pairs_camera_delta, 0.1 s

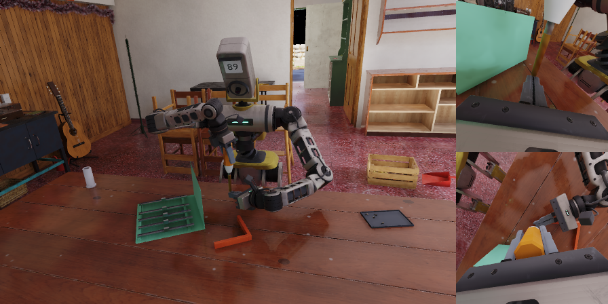R 5 25 1101, 28 84 47, 51 28 -81, 33. L 17 168 1144, -65 0 76, 72 -30 62, 2. Base. Camera 1417, -6 -93 -37

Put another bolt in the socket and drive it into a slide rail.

R: position x=+0 y=+1 z=+0 grip=-10 | L: position x=+0 y=-1 z=+0 rotation rx=+0.0 ry=+0.0 rz=+0.1 grip=-1
